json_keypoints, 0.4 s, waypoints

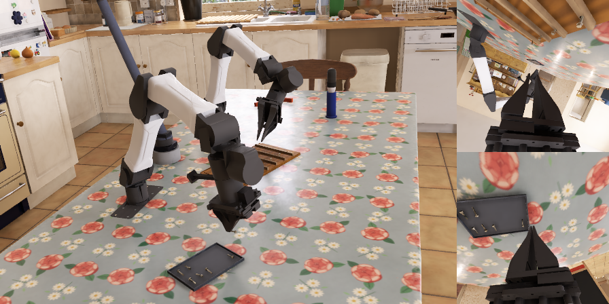R 412 -476 827, 16 7 -98, 31 94 12, 2. L 360 -25 873, -14 -86 -49, 97 -2 -24, 12. Camera 767 -1321 1389, -34 86 -38, 94 34 -7
{"right": {"points": [392.7, -484.9, 944.7, 408.5, -486.3, 825.3, 415.2, -465.8, 827.9]}, "left": {"points": [376.2, 78.5, 932.2, 375.4, -25.0, 869.2, 344.1, -24.4, 877.0]}}

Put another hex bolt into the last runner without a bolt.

{"right": {"points": [375.5, -391.6, 963.1, 409.1, -360.1, 851.8, 407.0, -341.3, 858.3]}, "left": {"points": [366.3, 9.3, 918.2, 324.1, -99.1, 884.4, 297.0, -88.0, 897.9]}}
